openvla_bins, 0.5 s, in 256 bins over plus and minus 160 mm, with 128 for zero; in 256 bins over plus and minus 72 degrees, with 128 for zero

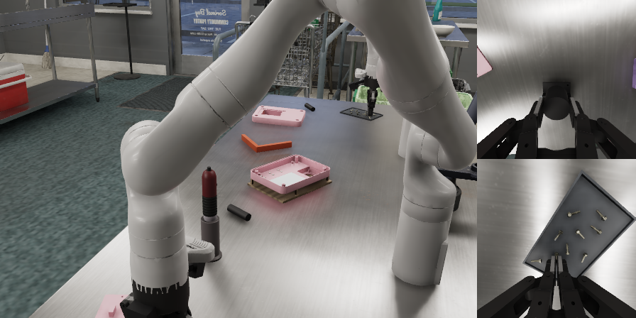R 537 -198 1886, 0 92 39, 20 -38 90, 2. L -104 281 668, -1 92 40, 89 18 -41, 38. Camera 579, 0 -92 -39

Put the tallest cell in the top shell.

128 128 128 128 128 128 0 128 109 120 128 128 128 85
